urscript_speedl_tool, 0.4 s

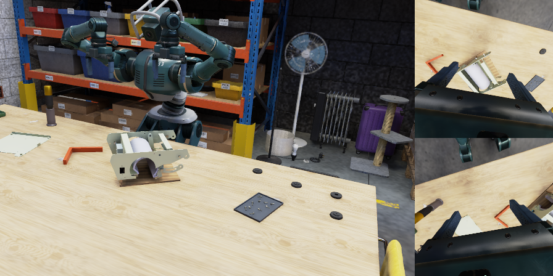R -461 289 1532, 0 100 0, 90 0 -43, 110. L -134 249 1324, 0 100 1, 90 0 -43, 110. Base. Camera 579, 2 35 94, 100 -6 0

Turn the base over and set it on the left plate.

speedl(in_tool([0.000, 0.000, 0.000, 0.00, 0.00, 0.00]), a=5) # right
rq_move(0) # right
speedl(in_tool([0.000, 0.000, 0.000, 0.00, 0.00, 0.00]), a=5) # left
rq_move(0) # left
set_base([0.064, -0.133, -0.024])
